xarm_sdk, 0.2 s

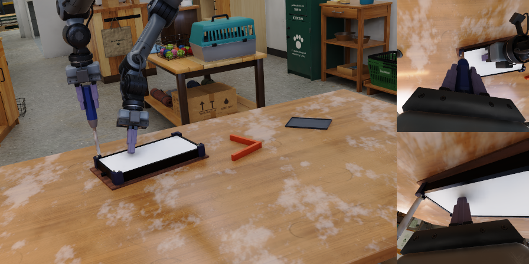R 395 -47 51, 16 51 -84, -95 -13 -27, 0. L 497 -49 213, 0 1 -100, -100 -3 0, 30. Base. Camera 303 1313 583, -9 -93 -35, -99 13 -10
right.set_servo_cartesian([395.2, -46.5, 51.1, -162.5, 27.8, -73.8])
right.set_gripper_position(0)
left.set_servo_cartesian([496.7, -48.8, 212.7, 179.8, 0.4, -88.0])
left.set_gripper_position(269)
base.move(0.0, 0.0, 0.0)

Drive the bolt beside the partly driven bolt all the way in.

right.set_servo_cartesian([395.2, -47.4, 50.0, -162.5, 27.7, -73.9])
right.set_gripper_position(1)
left.set_servo_cartesian([496.7, -48.8, 212.1, 179.8, 0.4, -88.0])
left.set_gripper_position(0)
